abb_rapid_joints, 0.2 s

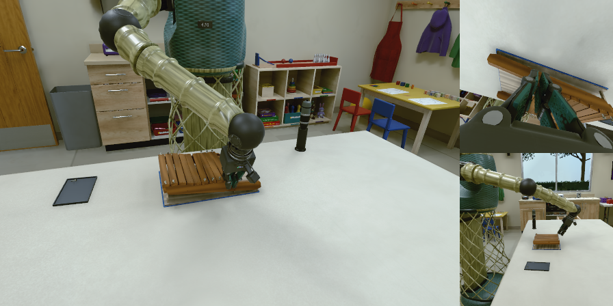R joints 78 6 71 57 110 90 -146, 755 67 75, -50 -11 -86, 25 -97 -3, 6. Torso joints 805. Base. Camera 1463 4 517, -89 8 -45, 8 100 2
MoveAbsJ [77.5,5.6,70.8,56.8,109.9,90.2,-145.9], vmax, fine, tool0;
g_MoveTo 6.2;
Set_torso [804.8];
Set_base [0.0,0.0,0.0];

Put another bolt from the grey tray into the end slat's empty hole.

MoveAbsJ [77.4,5.5,70.8,56.6,109.8,90.1,-146.0], vmax, fine, tool0;
g_MoveTo 0.5;
